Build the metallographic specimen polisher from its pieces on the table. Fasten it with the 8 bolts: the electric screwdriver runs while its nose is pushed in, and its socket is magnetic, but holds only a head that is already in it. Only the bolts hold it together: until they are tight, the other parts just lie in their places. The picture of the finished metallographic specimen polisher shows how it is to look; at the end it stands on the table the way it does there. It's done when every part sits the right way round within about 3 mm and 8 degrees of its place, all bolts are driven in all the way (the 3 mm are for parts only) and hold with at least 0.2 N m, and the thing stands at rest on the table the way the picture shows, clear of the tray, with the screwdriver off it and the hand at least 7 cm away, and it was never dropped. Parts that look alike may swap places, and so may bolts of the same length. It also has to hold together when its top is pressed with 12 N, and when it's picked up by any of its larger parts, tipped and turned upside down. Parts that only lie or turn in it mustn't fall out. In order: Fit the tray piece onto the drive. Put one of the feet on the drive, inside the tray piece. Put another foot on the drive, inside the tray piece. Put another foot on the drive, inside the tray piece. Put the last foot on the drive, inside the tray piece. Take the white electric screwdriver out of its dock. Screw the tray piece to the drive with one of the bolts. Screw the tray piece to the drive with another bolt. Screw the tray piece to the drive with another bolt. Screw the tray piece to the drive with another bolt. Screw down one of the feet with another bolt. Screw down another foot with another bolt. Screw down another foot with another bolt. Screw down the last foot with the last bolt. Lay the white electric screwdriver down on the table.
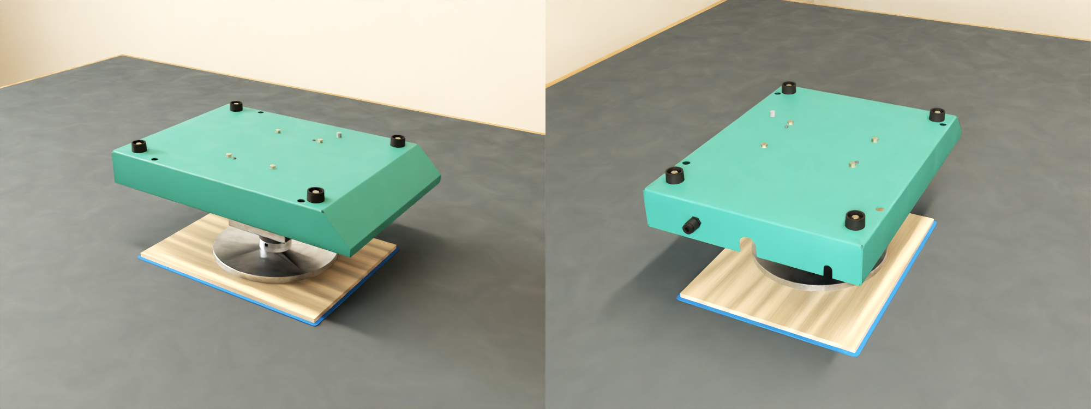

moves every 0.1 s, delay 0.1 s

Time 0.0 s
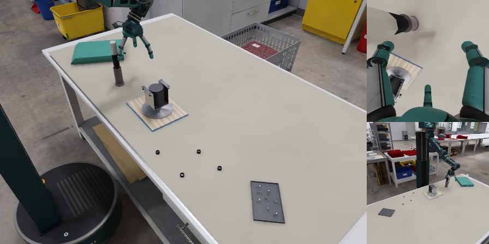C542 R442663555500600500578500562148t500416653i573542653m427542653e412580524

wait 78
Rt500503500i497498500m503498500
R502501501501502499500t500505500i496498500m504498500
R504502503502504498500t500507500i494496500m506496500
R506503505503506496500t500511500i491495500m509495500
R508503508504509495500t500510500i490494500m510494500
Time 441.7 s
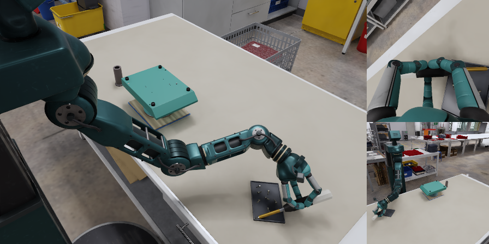C542 R591687366535575444425558531018t500490644i509505645m473516653e493662390

hold
R498499500
hold
R499498500
R501497500
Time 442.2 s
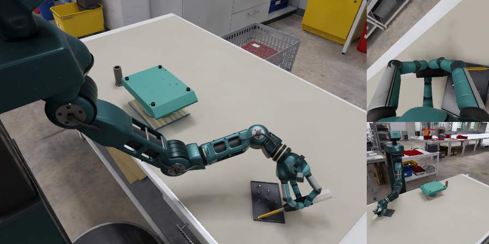C542 R590686366535575444425559531018t500490644i508505645m473516653e493662390

R502496500503498501500
R503496499509496502500
R504497498514494502500
R504497498515494502500
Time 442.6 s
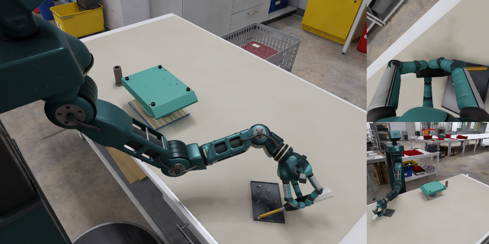C542 R591686366535579449423555533017t500490644i508505645m473516653e493662389

R504497498515494502500
R504497498514493502500
R504497498514493502500
R504497499515494502500
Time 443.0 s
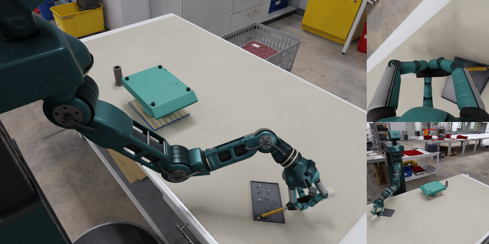C542 R593685366536589471418545536017t500491644i508505645m473516653e495661383

R503497499511496501500
R501498499505498500500
hold
hold
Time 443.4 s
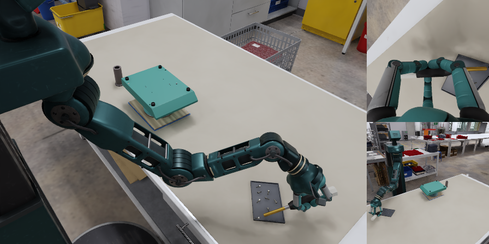C542 R594685366536593488415538537017t500491644i508505645m473516653e497660379

hold
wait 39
R499499500
R498499500
R496500499
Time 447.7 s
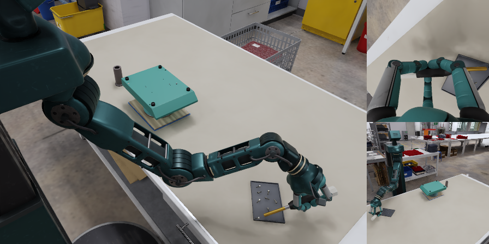C542 R594685366536592488415538537017t500491644i508505645m473516653e496660379

R495502499
R495504499
R497504499
R499503499
